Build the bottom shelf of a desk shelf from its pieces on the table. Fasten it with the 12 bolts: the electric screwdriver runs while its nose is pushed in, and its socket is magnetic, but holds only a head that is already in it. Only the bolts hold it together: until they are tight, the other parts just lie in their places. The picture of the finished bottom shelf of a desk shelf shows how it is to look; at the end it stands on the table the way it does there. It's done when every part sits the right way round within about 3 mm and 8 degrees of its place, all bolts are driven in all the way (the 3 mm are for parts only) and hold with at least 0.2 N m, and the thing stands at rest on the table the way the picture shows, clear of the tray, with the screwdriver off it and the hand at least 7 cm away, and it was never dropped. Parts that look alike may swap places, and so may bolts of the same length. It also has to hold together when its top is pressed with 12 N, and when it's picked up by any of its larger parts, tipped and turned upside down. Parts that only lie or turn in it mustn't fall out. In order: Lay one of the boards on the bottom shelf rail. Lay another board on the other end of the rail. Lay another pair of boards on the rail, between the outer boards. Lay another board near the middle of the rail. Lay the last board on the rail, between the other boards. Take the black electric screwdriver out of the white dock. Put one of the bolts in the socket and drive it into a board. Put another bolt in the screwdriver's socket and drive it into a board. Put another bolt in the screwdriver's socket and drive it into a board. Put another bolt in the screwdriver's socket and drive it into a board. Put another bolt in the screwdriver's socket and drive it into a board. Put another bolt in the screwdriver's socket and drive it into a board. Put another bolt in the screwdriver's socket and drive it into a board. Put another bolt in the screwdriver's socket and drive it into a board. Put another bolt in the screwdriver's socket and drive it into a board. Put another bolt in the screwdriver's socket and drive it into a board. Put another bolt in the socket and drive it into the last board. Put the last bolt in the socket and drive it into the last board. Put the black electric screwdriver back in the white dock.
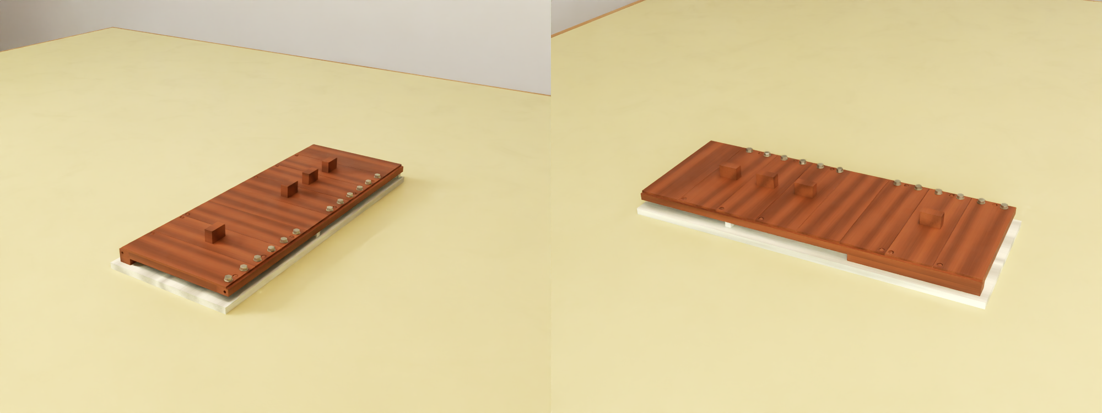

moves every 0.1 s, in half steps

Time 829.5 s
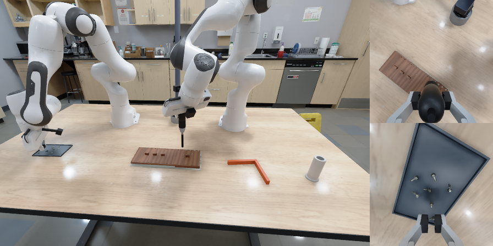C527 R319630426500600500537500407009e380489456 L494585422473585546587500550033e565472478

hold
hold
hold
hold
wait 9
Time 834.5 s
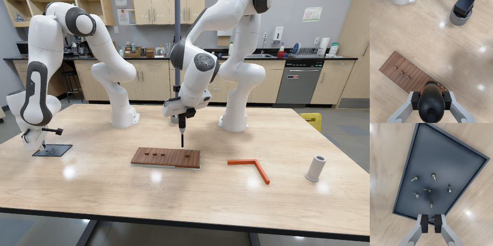C527 R319630426500600500537500407009e380489456 L494585422473585546587500550033e565472478

R498510500 L500506500
R498514500 L500508500
R500514498 L500508500
R500514498 L500504500
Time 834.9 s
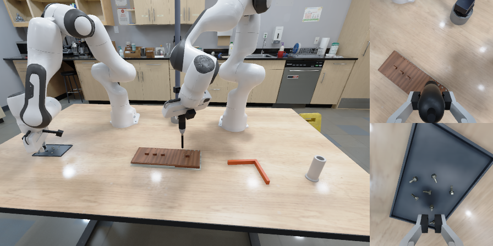C527 R319633426500600500536500407009e378491455 L494586422473585546587500550033e565472477

R500512500 L500504500
R500508500 L500504500
R500506500 L502504500
L502502500
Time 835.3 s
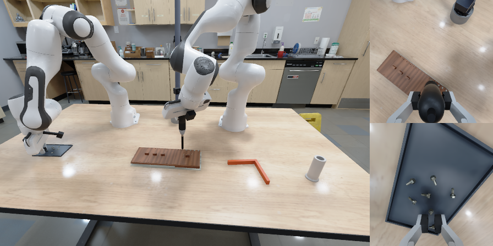C527 R319635426500600500537500407009e377492453 L494587423473585546587500550033e564472476

L500500498
R500500500
hold
R500502500
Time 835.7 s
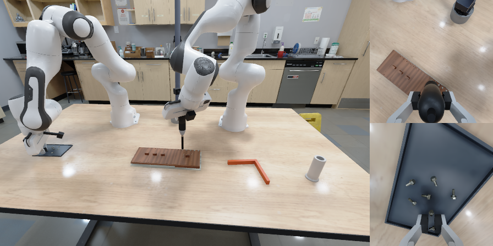C527 R319635426500600500537500407009e377492453 L494588422473585546587500550033e564473476

hold
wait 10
R500498500
hold
hold
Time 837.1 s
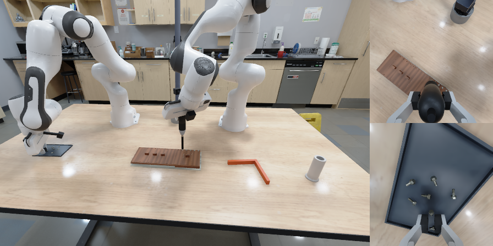C527 R319635426500600500537500407009e377492453 L494588422473585546587500550033e564473476

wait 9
R500500500500500500491
hold
hold
hold
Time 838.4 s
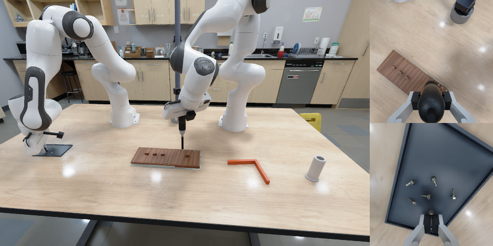C527 R319635426500600500537500407002e377492453 L494588422473585546587500550033e564473476

hold
hold
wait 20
R500496500
R502490500
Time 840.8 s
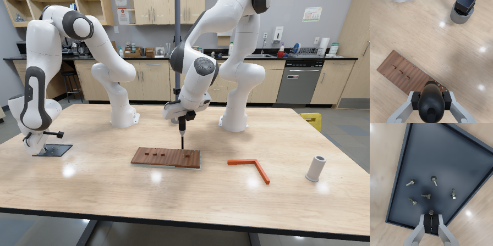C527 R319634426500600500537500407002e377492453 L494588422473585546587500550033e564473476

R508480497
R520470494504500498500
R539468490508500495500
R563478488511502493500
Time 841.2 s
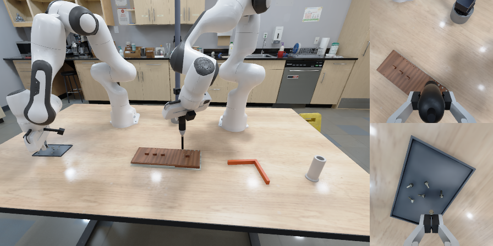C527 R325629425502600503536502407002e382488457 L494588422473585546587500550033e564473476

R583490487513502491500
R597494481517502490500
R602492477517502488500
R602492473515502487500
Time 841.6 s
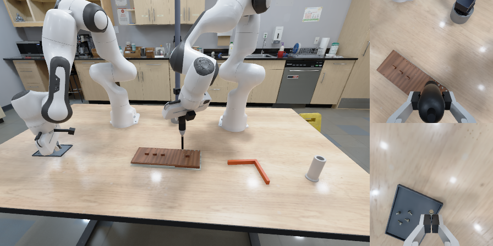C527 R345627421509598515534511407002e392485460 L494588422473585546587500550033e564473476

R602492469515502487500e535494507
R601492465513502485500
R603492463513502485500 L500500500
R601492467511504483500 L500502500
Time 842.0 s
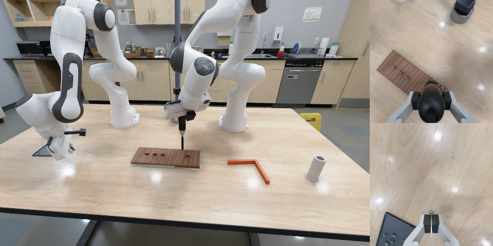C527 R367625413519595524534517407002e398484461 L494588422473585546587500550033e564473476

R606492470511502483500 L500502500
R605494479508504481500 L500502500
R605494487506504479500 L500502500
R604492493504506480500 L500502500
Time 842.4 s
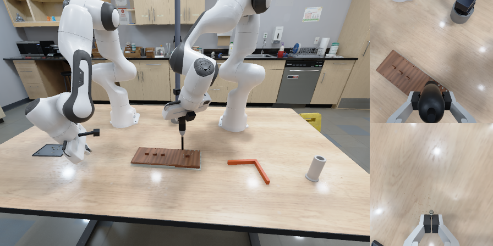C527 R389624410532590529534518407002e402484461 L494588422473585546587500550033e564473476

R606492497502506480500
R609492502502504478500 L500504500
R609492508502506476500e517496509
R607490509500506476500 L502504498
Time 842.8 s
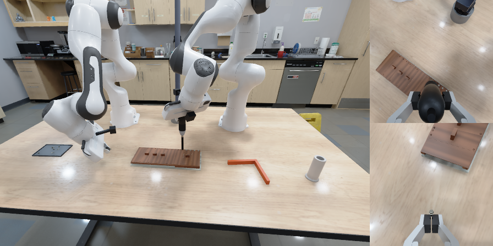C527 R412622410546584529532514406002e405483463 L494588422473585546587500550033e563473476

R608492513498506474500
R608492518498508474500 L502504500
R607494527496508474500
R599492533496508474500 L500506502
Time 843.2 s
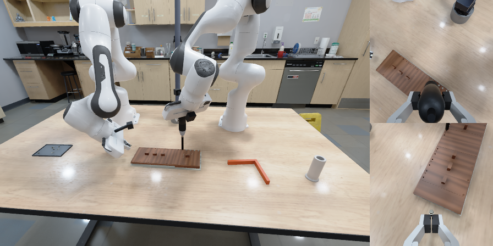C527 R435621415561575525530507405002e408483465 L494589422473584546587500550033e563473476

R588492538496508474500
R577492535496506478500
R565498528498504482500 L498504502
R550506522499504488500
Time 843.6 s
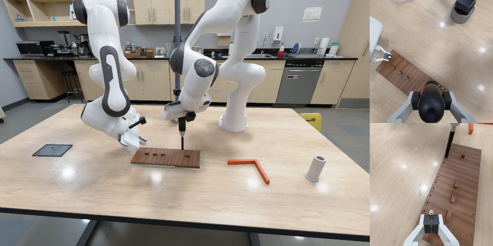C527 R451620422572566521526501404002e410482467 L494589422473585546587500550033e563473476

R538516517
R533520513500502498500
R529522509500500498500
R523522508
